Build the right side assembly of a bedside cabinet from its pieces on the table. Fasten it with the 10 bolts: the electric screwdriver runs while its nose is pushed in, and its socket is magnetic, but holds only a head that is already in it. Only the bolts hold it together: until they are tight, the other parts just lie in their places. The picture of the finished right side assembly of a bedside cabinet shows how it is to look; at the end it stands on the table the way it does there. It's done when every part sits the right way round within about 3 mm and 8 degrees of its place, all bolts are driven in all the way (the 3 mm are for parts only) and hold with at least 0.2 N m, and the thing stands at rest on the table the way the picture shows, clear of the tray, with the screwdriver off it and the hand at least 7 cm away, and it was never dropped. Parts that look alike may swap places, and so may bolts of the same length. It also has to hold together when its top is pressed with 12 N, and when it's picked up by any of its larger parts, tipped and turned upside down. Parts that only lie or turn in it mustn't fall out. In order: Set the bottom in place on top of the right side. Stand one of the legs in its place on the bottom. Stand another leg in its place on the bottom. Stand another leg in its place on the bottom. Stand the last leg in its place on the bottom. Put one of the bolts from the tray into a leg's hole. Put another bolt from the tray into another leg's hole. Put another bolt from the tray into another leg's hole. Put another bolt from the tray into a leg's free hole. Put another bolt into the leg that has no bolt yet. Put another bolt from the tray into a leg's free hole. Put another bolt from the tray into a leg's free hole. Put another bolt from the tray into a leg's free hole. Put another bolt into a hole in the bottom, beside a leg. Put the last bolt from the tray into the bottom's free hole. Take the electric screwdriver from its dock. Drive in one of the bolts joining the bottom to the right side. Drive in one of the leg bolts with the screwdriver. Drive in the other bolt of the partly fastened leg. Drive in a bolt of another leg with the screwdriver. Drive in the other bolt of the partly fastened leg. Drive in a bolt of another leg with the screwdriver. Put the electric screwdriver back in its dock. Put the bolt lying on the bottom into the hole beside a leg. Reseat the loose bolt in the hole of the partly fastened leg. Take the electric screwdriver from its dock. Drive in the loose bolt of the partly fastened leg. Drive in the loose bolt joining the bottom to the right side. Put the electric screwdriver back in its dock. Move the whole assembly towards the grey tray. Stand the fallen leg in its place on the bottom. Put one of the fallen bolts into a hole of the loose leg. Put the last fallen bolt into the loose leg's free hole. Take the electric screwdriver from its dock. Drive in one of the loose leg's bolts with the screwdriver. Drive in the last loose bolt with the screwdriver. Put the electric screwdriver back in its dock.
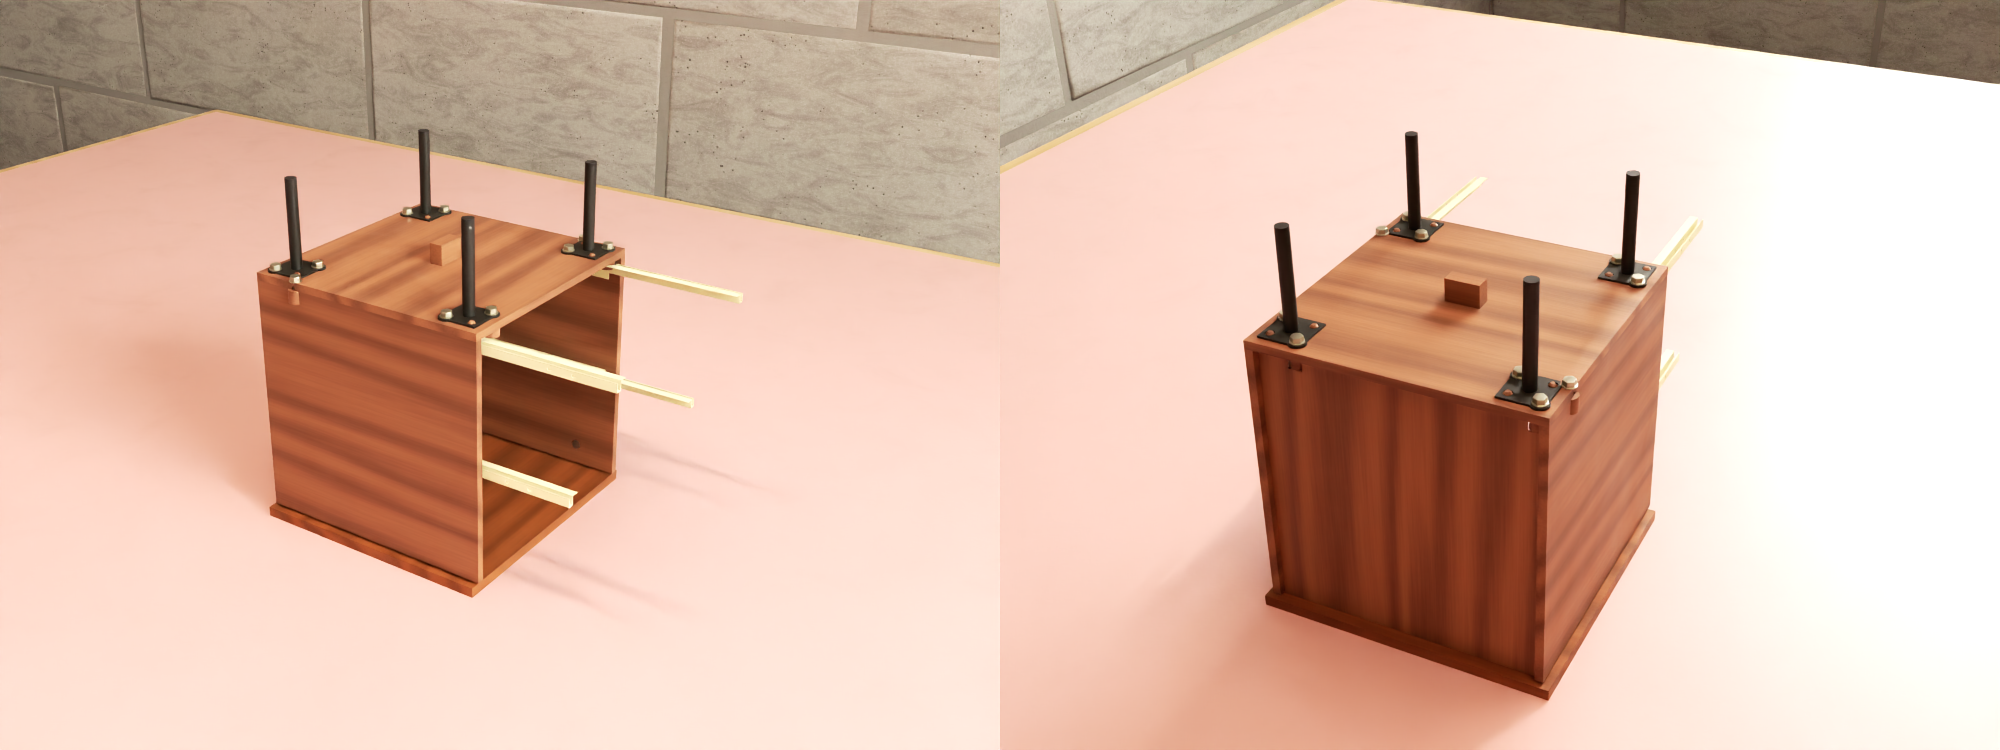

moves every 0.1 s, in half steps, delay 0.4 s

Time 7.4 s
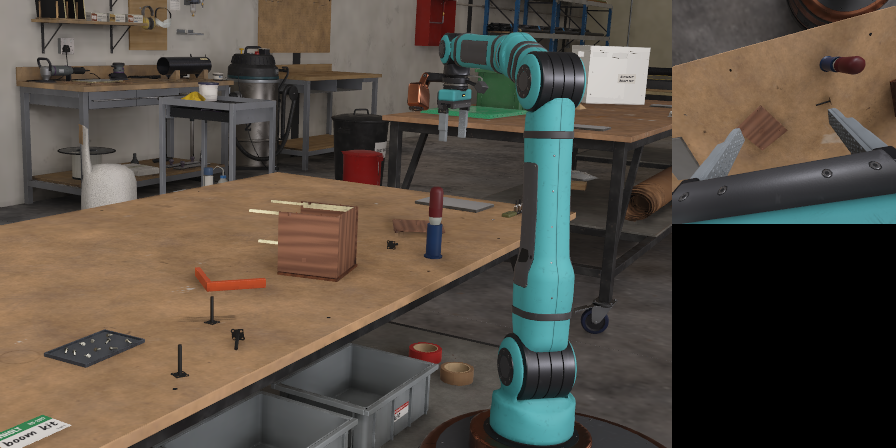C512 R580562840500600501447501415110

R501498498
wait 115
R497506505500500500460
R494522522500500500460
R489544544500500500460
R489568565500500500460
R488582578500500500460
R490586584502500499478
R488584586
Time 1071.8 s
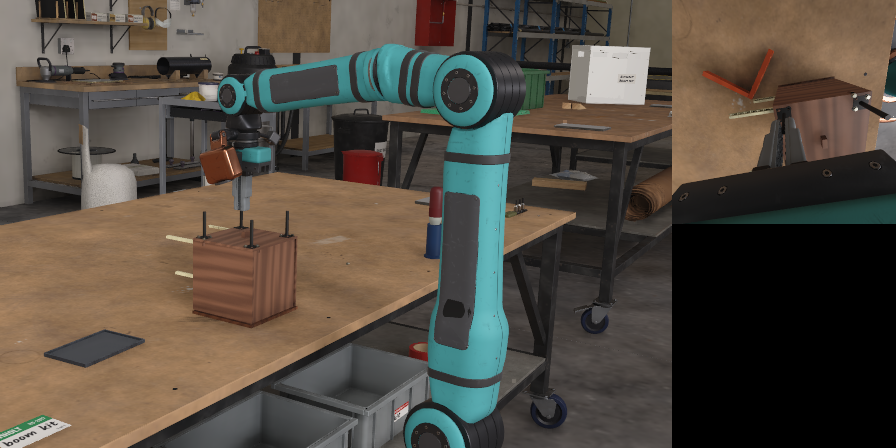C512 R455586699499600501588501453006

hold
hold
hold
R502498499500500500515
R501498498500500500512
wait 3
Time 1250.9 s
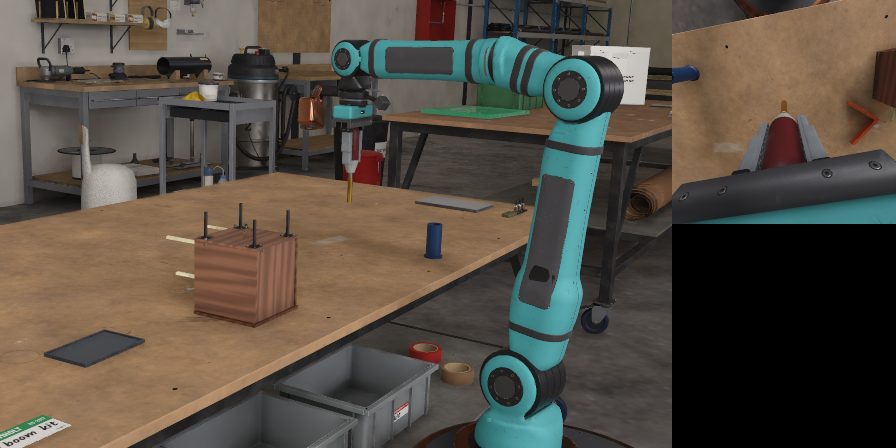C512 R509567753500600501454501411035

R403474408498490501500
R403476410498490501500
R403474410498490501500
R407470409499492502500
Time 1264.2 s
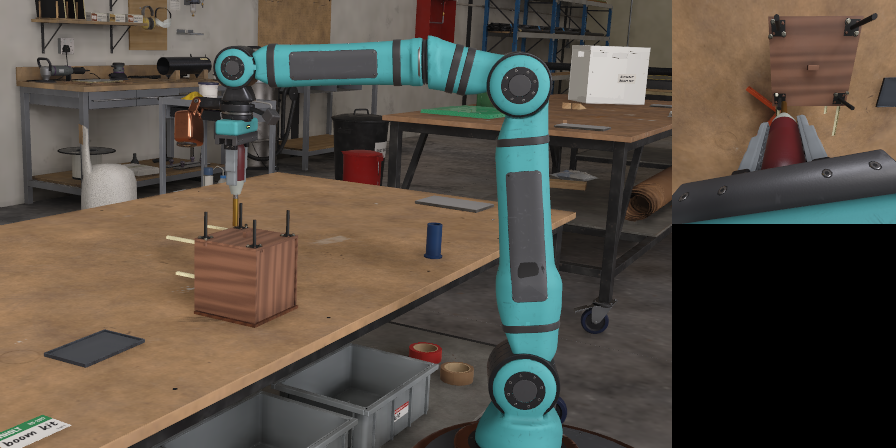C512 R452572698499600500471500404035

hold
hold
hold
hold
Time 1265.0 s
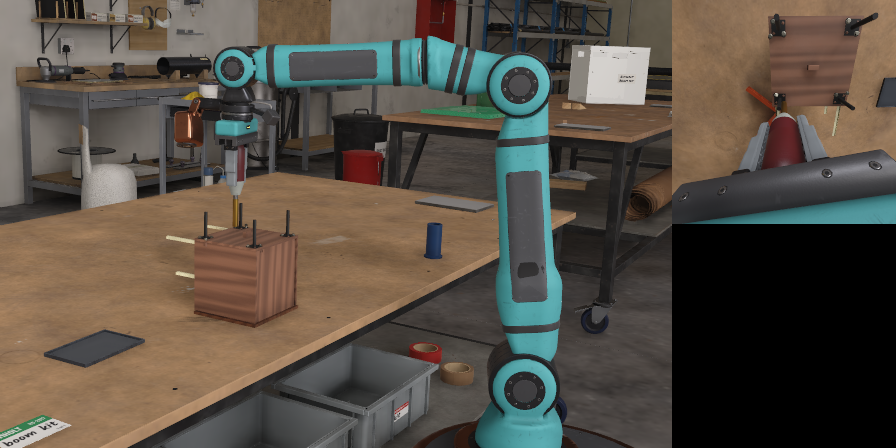C512 R452572698499600500471500404035

R502510499
R502512499
R502514499
R502516499
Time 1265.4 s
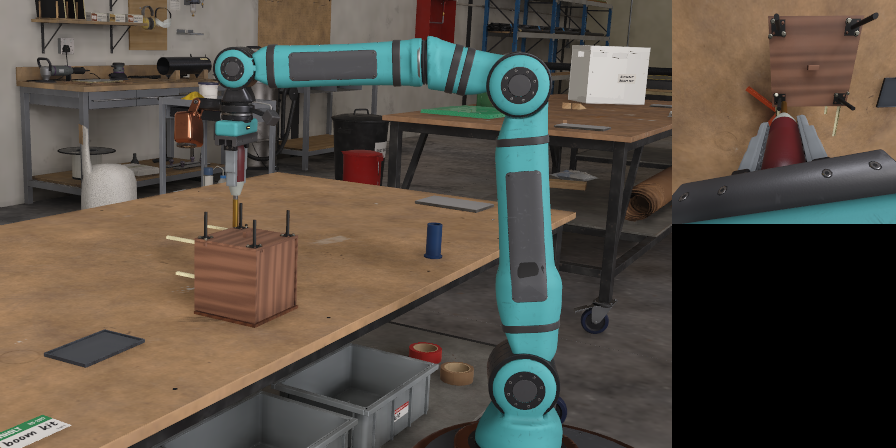C512 R452572698499600500471500404035

R502518499
R502520499
hold
hold
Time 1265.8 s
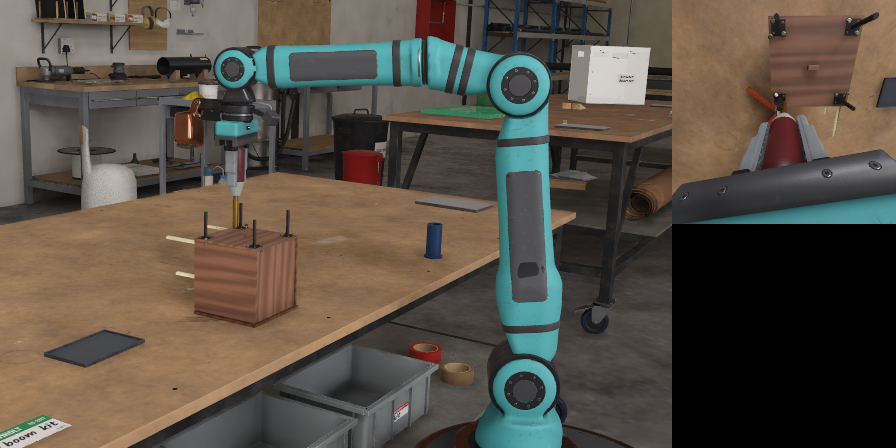C512 R452573698499600500471500404035

hold
hold
hold
hold
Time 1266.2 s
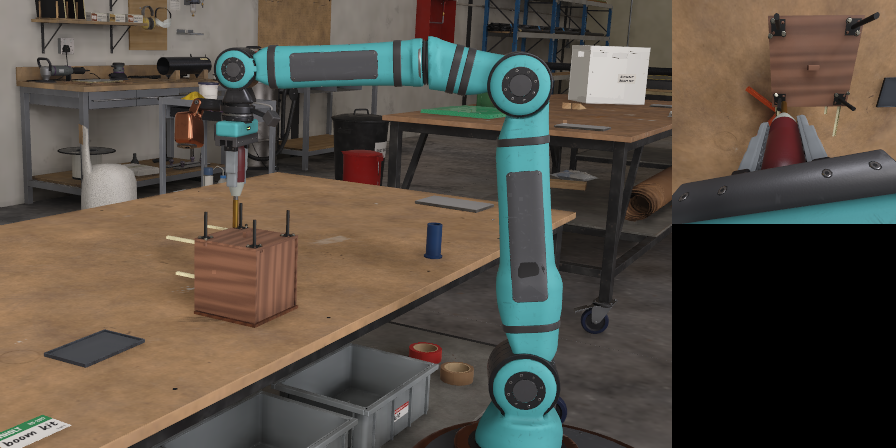C512 R452573698499600500471500404035

hold
hold
hold
hold
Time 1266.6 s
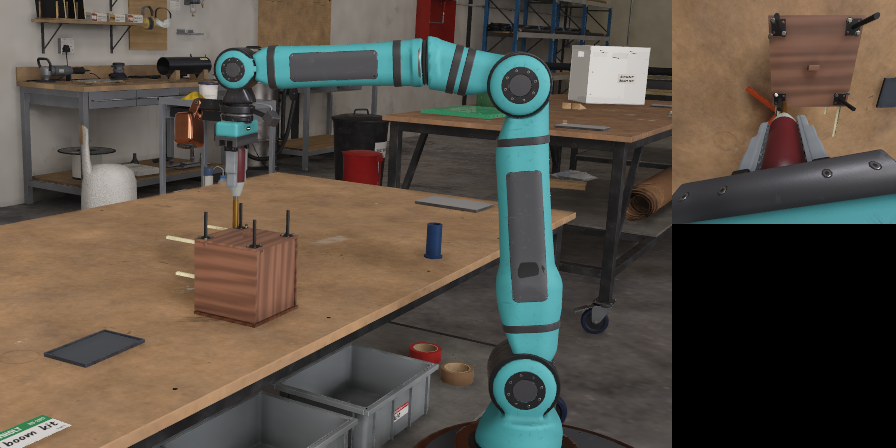C512 R452573698499600500471500404035

hold
hold
hold
hold
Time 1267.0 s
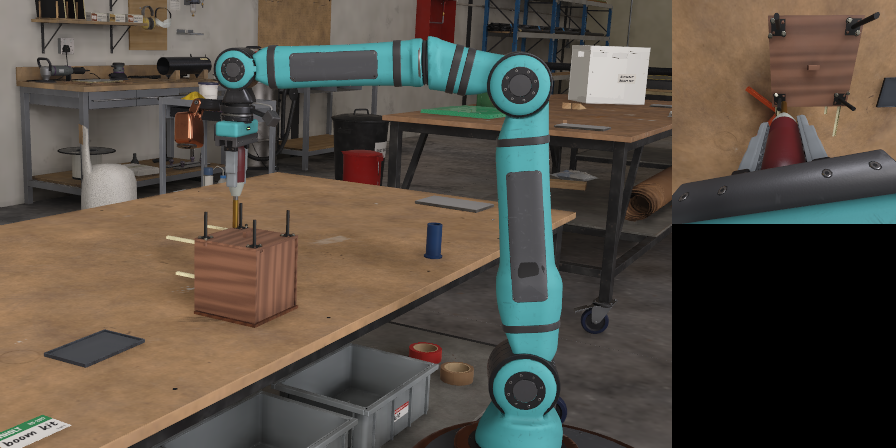C512 R452573698499600500471500404035

hold
hold
hold
hold
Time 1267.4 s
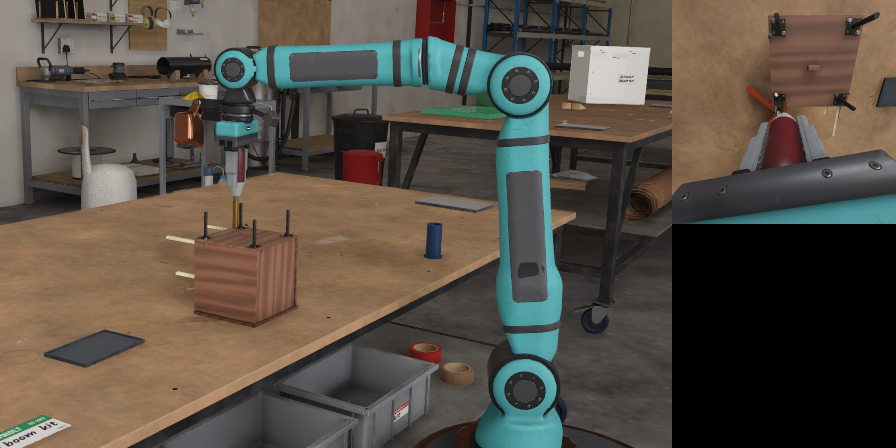C512 R452573698499600500471500404035

hold
hold
hold
hold
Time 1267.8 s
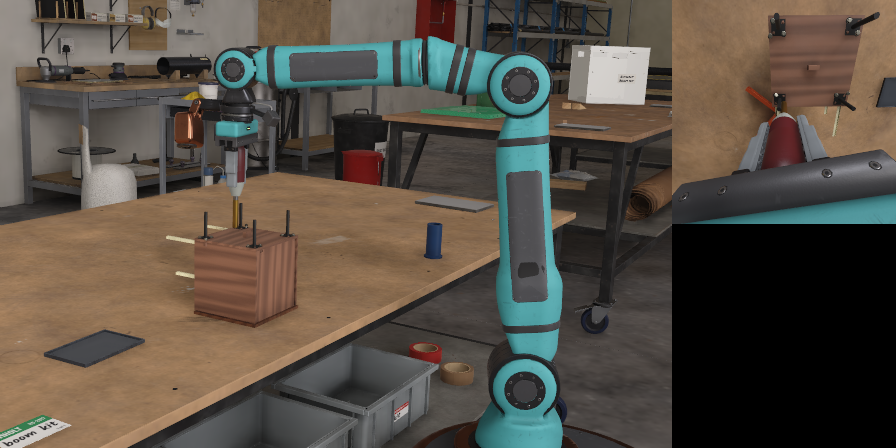C512 R452573698499600500471500404035

hold
hold
R501514498
R501504496500498500500
R499496498
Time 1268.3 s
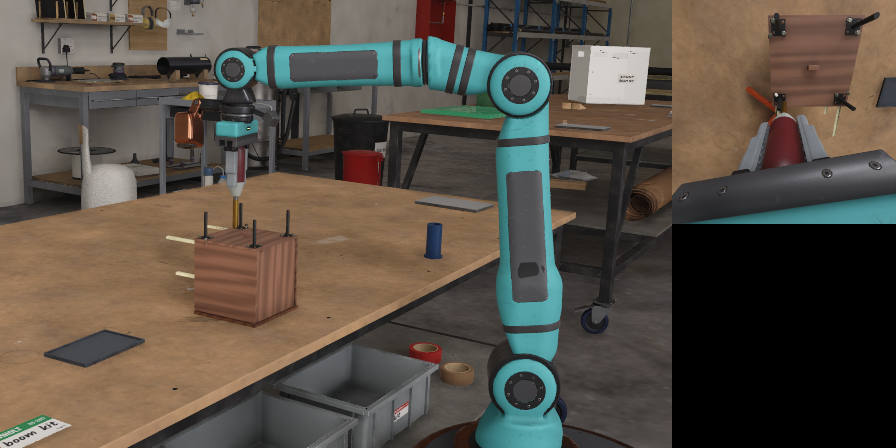C512 R452573698499600500471500404035

R500494500496498499500
R498496507489500499500
R497500513483500498500
R496502518478502496500
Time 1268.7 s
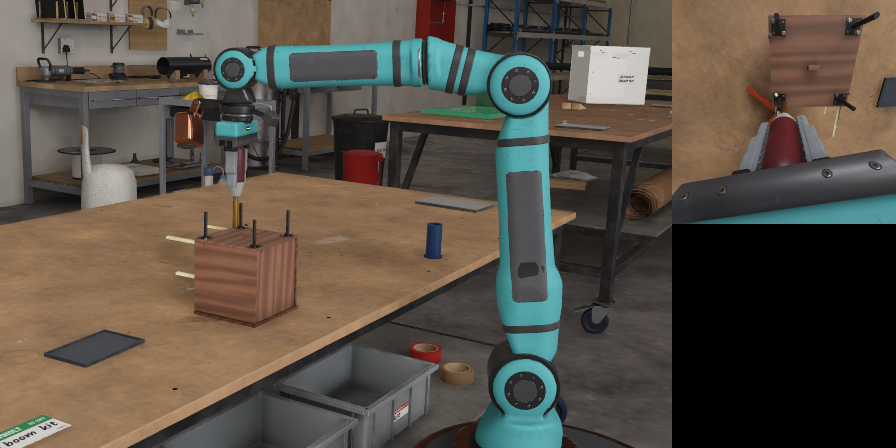C512 R452573698499600501471500404035

R497502519476500496500
R495502520476500494500
R495502520476500496500
R495504520476500494500
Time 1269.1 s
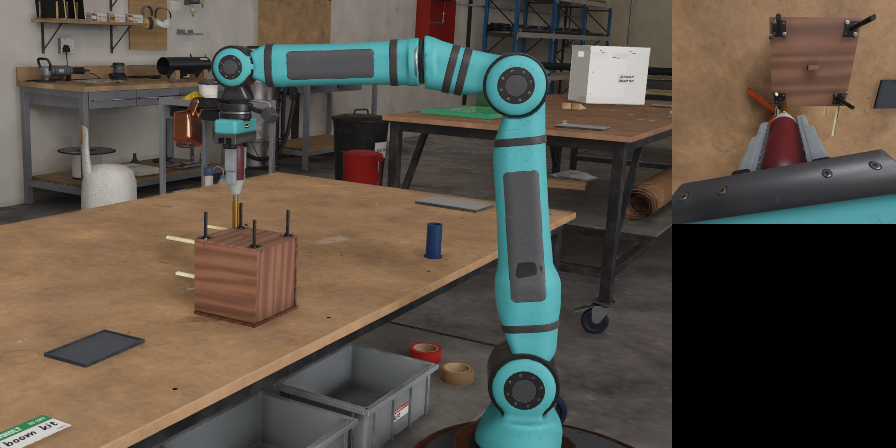C512 R452572699501600496472497404035

R496504518478500494500
R496504516478500494500
R495504514480500495500
R495504514482500496500
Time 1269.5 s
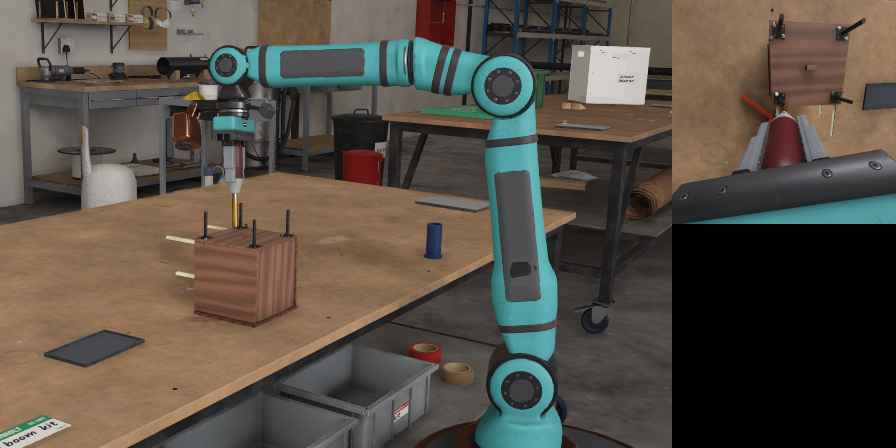C512 R451572703505598481471483406035

R496502509487500497500
R498498507489500499500
R499492504
R499488502
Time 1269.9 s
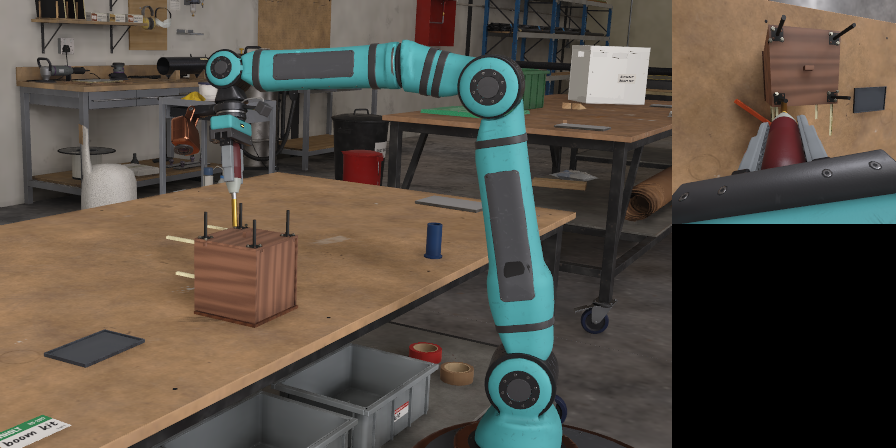C512 R450573706509594468470472409035

hold
R502492499
hold
hold
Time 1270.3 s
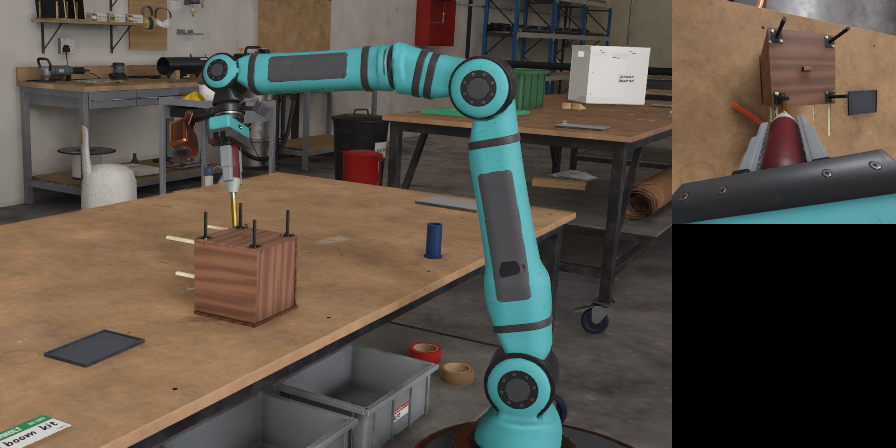C512 R449573707511592461470466411035

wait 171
R502498499
R502500499
hold
hold
R502498501
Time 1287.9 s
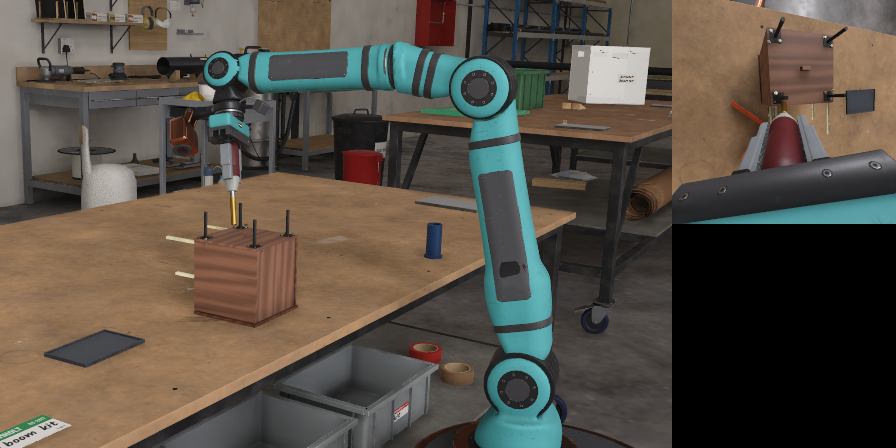C512 R449572707510592461470466411035

R502500499
hold
hold
hold
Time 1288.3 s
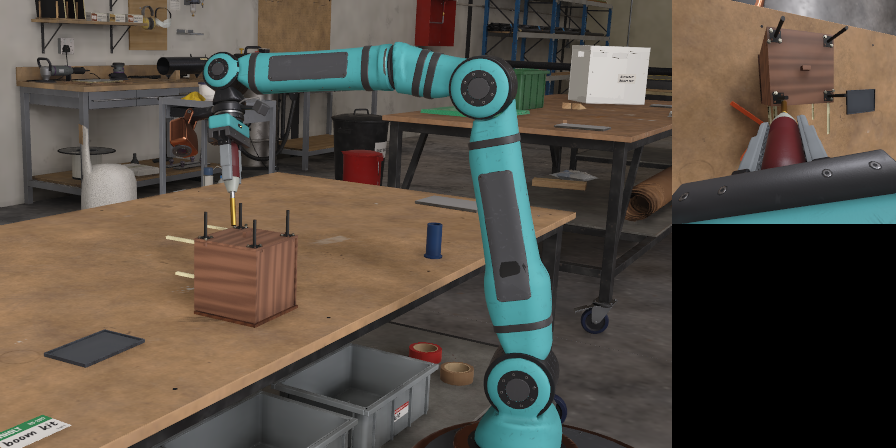C512 R449573707510592461470466411035

hold
hold
hold
hold
hold
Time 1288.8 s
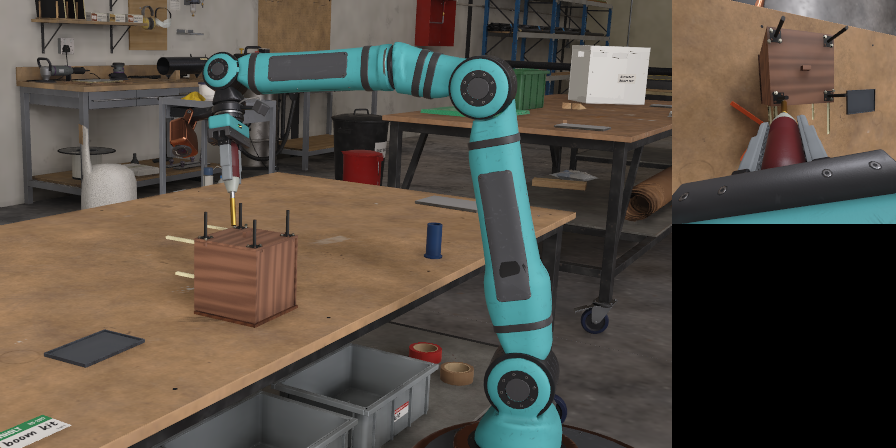C512 R449573707510592461470466411035

hold
hold
hold
hold
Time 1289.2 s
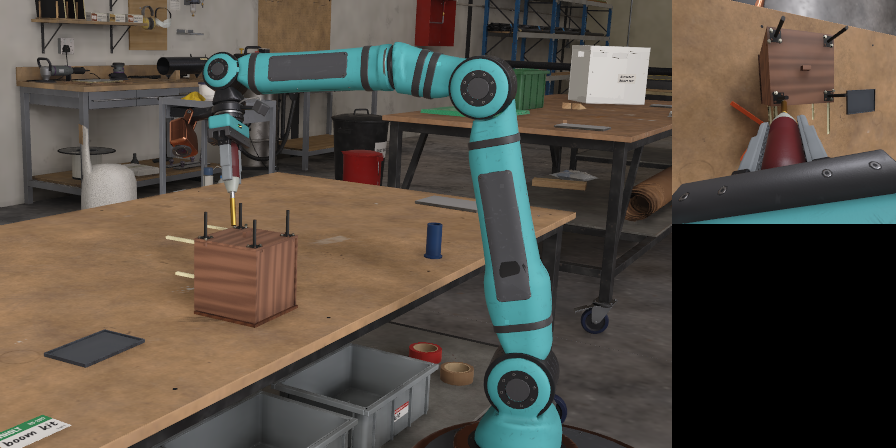C512 R449573707510592461470466411035

hold
hold
hold
hold
hold
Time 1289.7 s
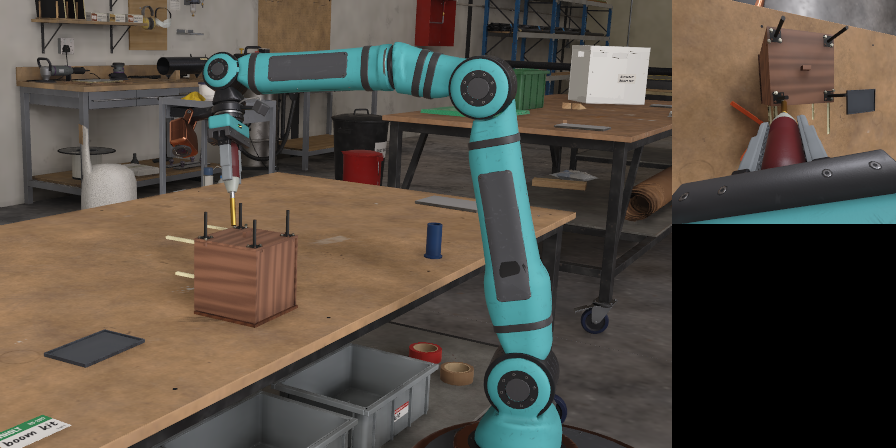C512 R449573707510592461470466411035

hold
hold
hold
hold
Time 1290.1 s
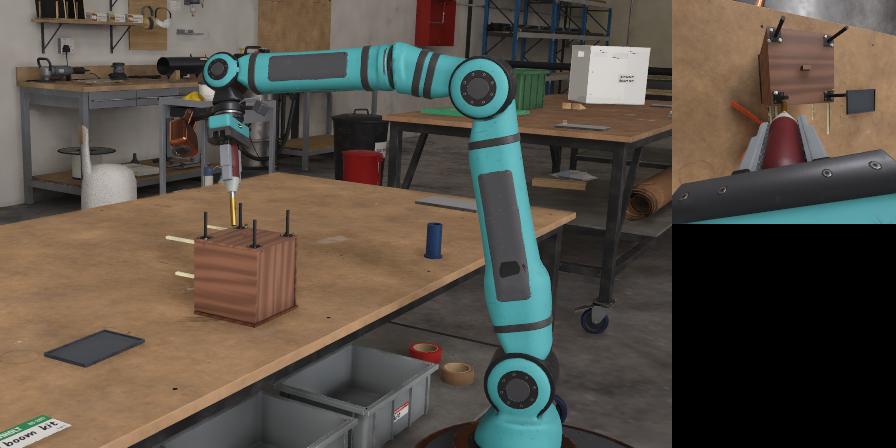C512 R449573707510592461470466411035

hold
hold
hold
hold
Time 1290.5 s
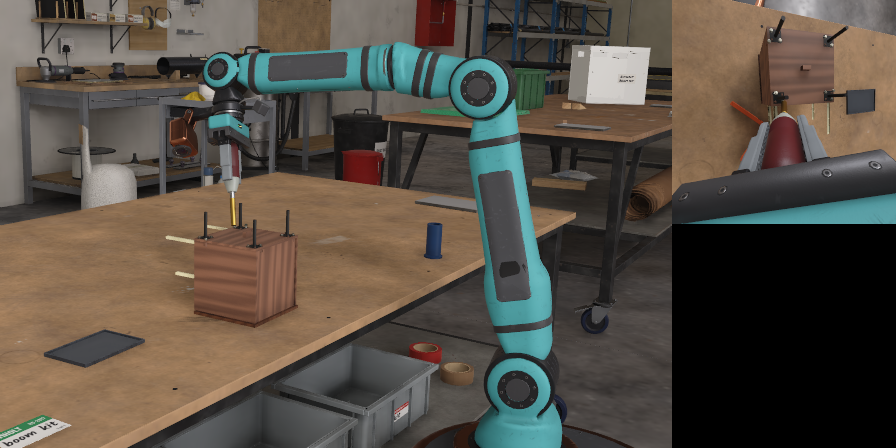C512 R449573707510592461470466411035

hold
hold
hold
hold
hold
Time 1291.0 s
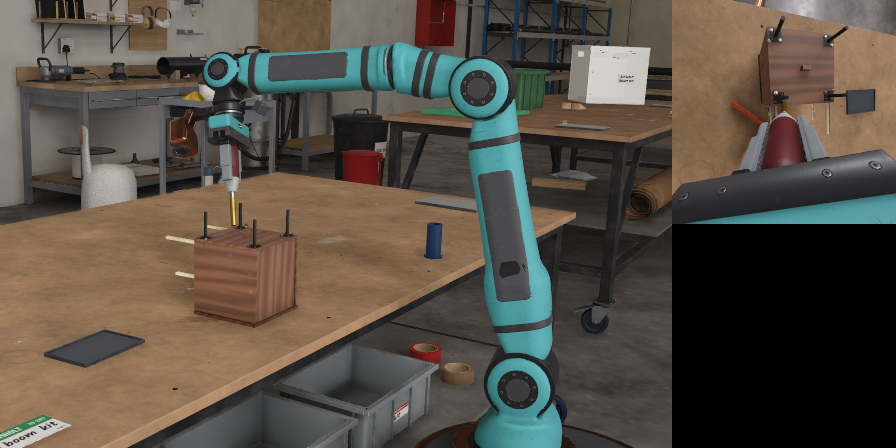C512 R449573707510592461470466411035

hold
hold
hold
hold
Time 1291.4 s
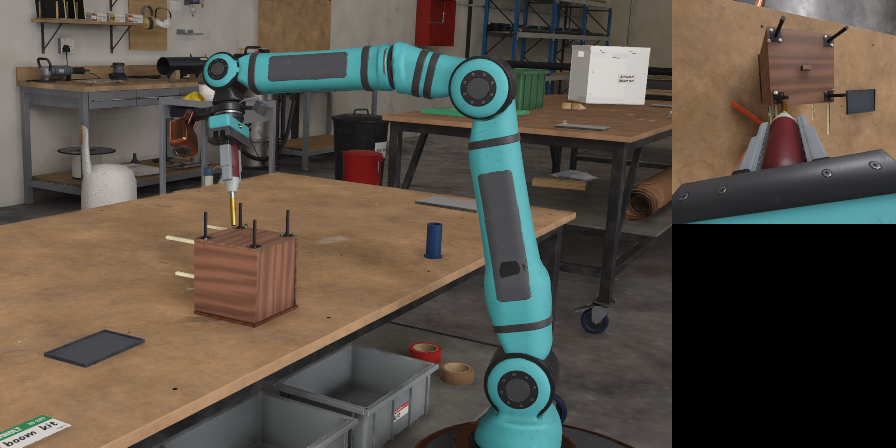C512 R449573707510592461470466411035

hold
hold
hold
hold
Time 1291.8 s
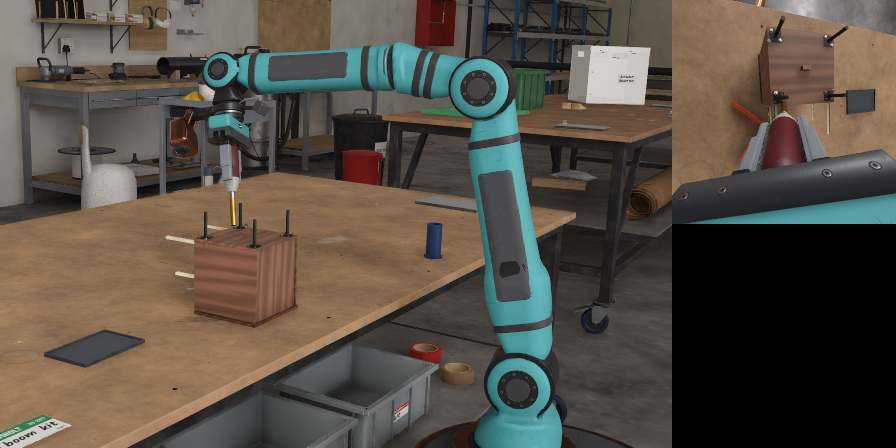C512 R449573707510592461470466411035

hold
hold
hold
hold
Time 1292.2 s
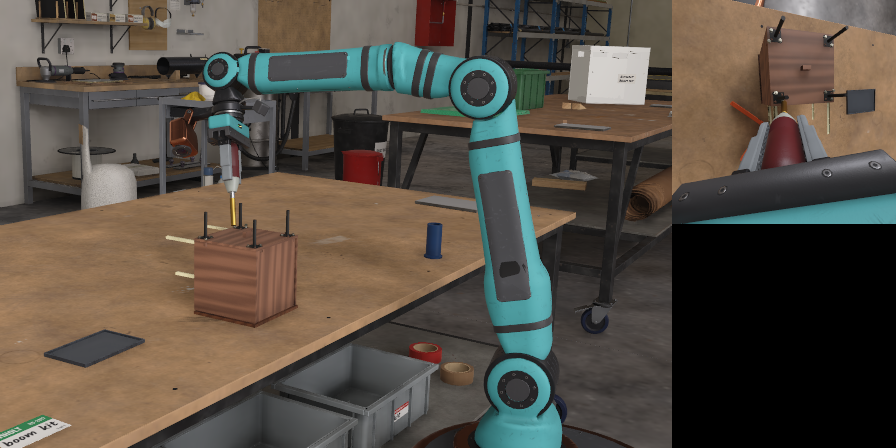C512 R449573707510592461470466411035

hold
hold
hold
hold
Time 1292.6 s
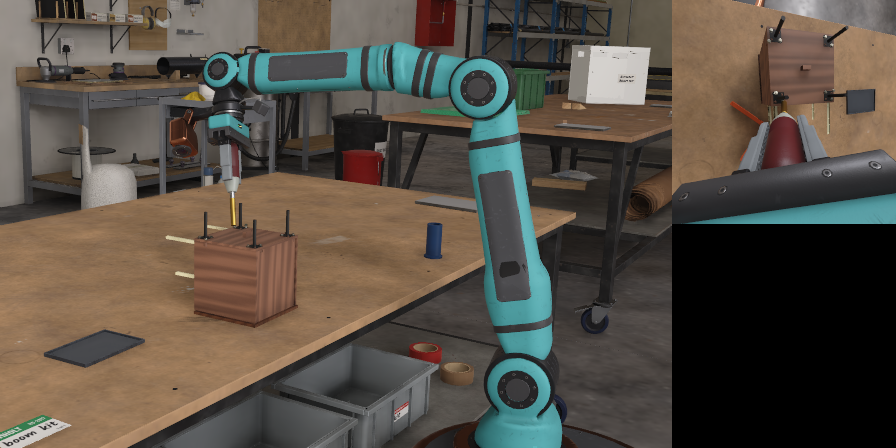C512 R449573707510592461470466411035

hold
hold
hold
hold
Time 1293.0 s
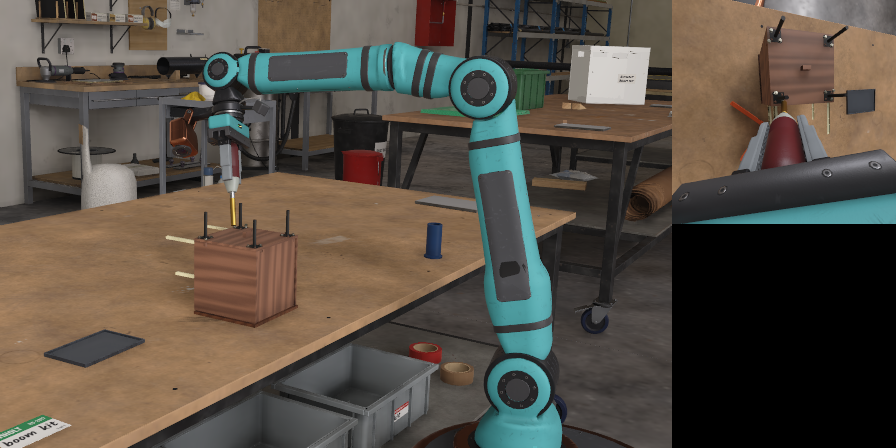C512 R449573707510592461470466411035

hold
R502498499
R502496499
R502492499
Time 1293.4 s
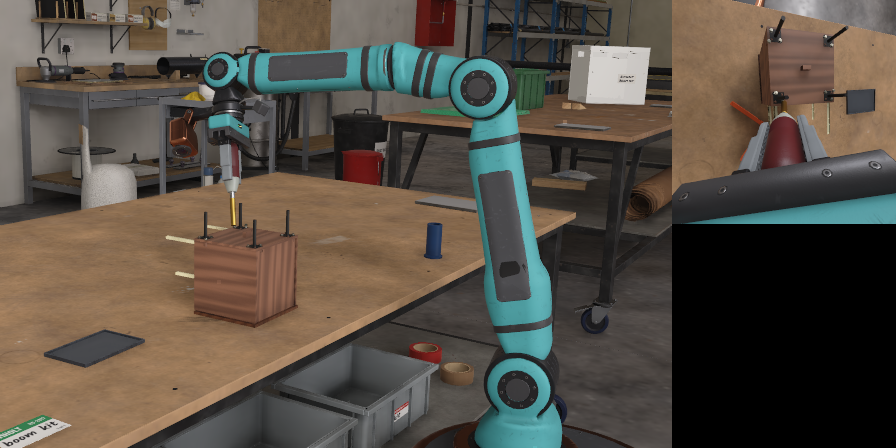C512 R449573707510592461470466411035

R502488499
R502486499
hold
hold
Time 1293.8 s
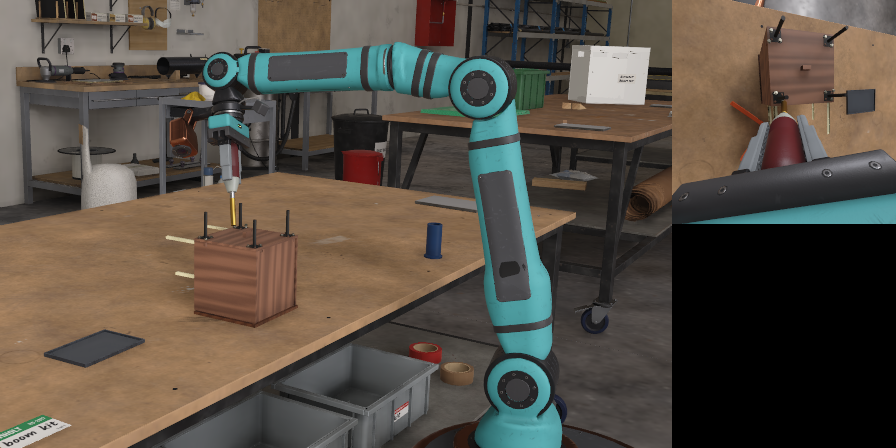C512 R449573707510592461470466411035

hold
hold
hold
hold
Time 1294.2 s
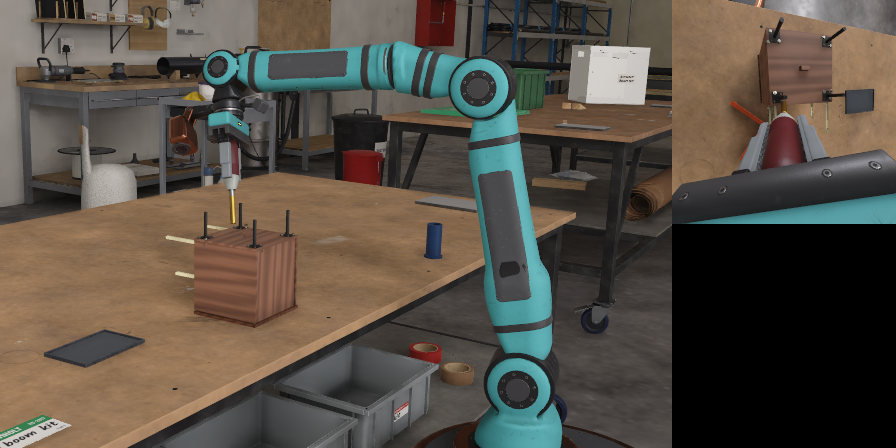C512 R449572707510592461470466411035

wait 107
R503490497507502502500
R502478493516502506500
R506472492527500507500
R514474496534500510500
R525482499534500510500
R536482494534500510500
R541480485534500510500
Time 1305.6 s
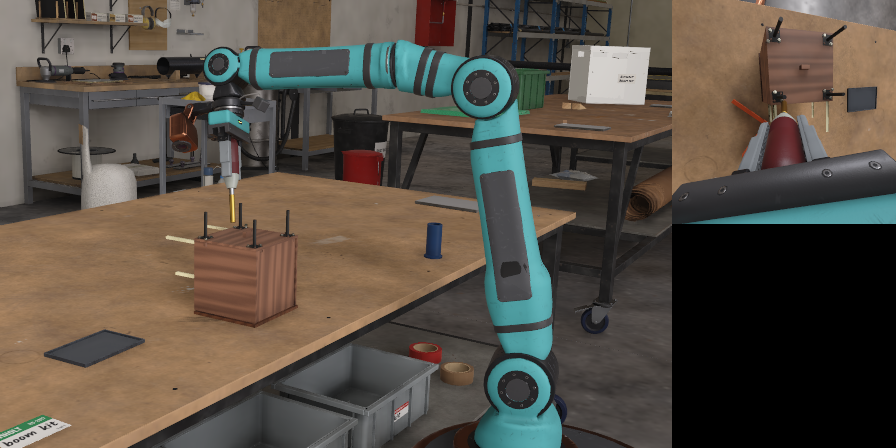C512 R449570707508594466470470410035

R542478472534500510500
R532478466527500509500
R518478468
R506482476507500502500
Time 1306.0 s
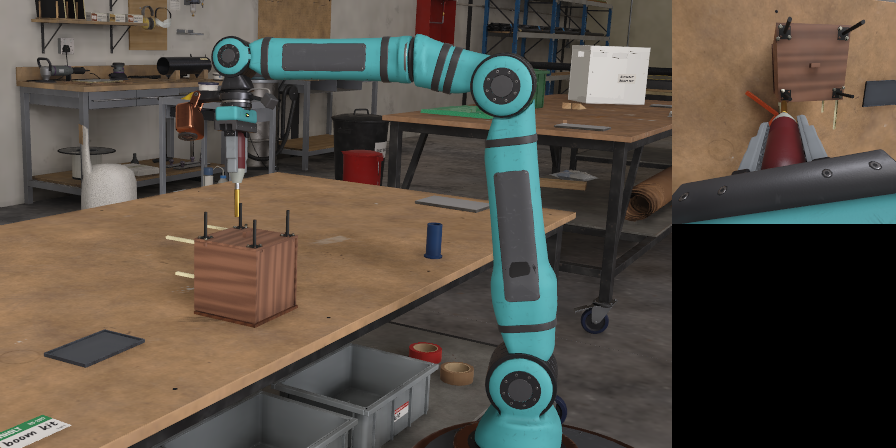C512 R453567706503599485471487405034

hold
hold
hold
hold
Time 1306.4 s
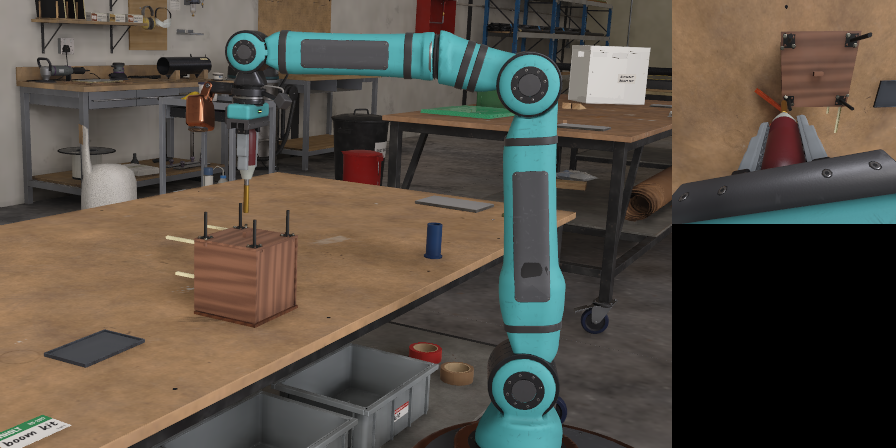C512 R457564700499600500471500404035

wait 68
R502500499
R504512499
R503520497504500499500
R506524490511500501500
R504518482519500503500
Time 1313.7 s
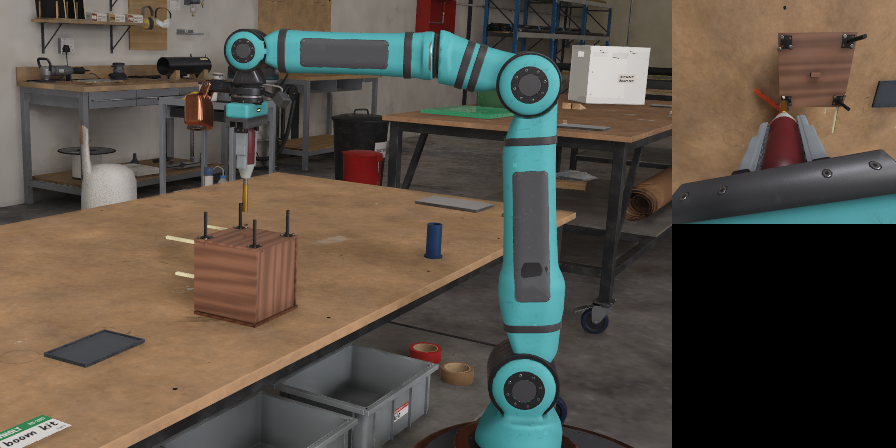C512 R457563699499600501471500404035

R505510474528500505500
R506504469535500505500
R508504467536500505500
R508506467538500504500
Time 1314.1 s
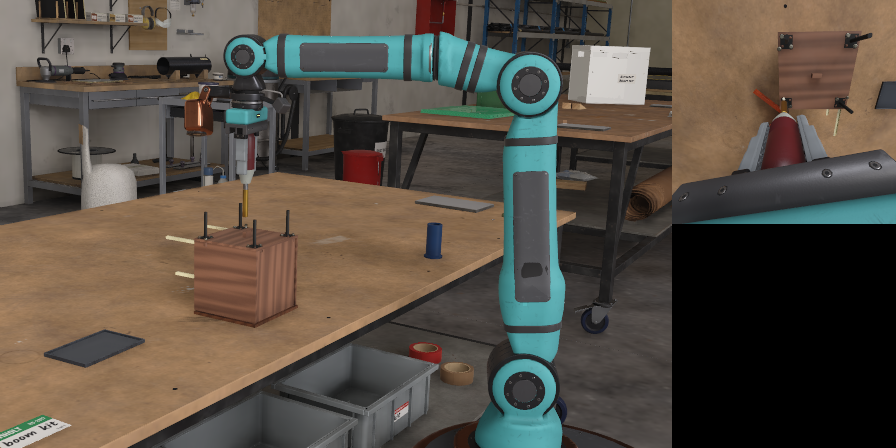C512 R457567699499600503471502404035

R506508467539500506500
R505508474532500504500
R507506486519500503500
R505504496
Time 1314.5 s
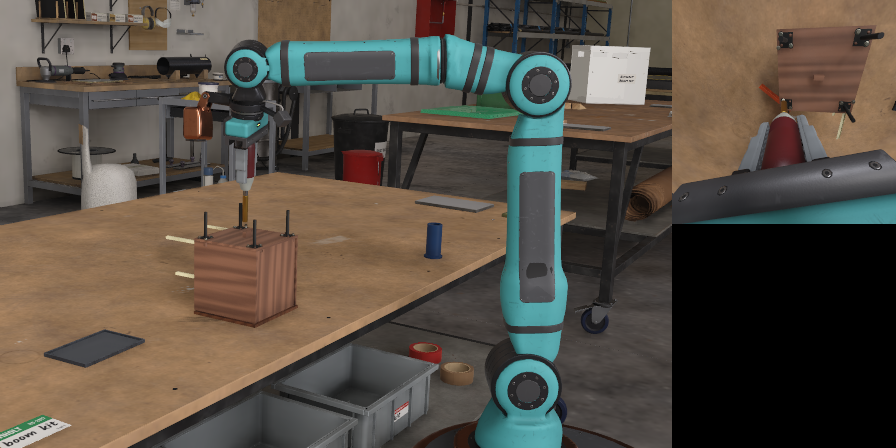C512 R458569694497598521471519406034

R505502503
R503502503499496498500
R503502503501490496500
R503502503502480491500
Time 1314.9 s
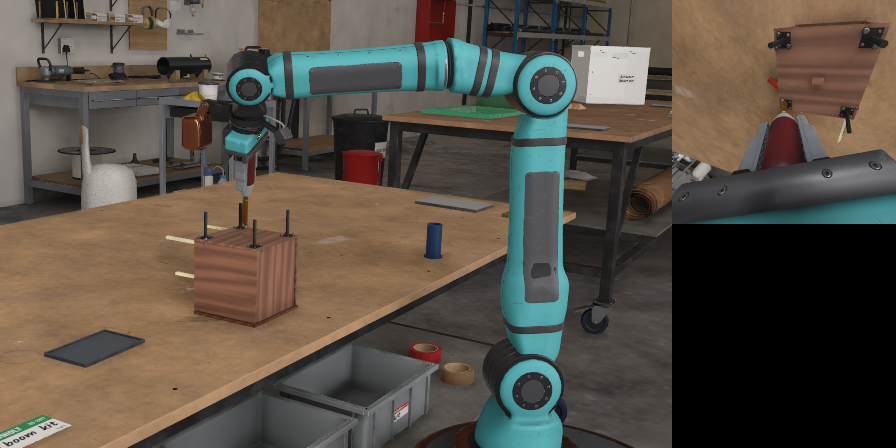C512 R458571689495591540470537412035

R503500503503468487500
R503500503500462484500
R504500505499458482500
R502500508497460482500
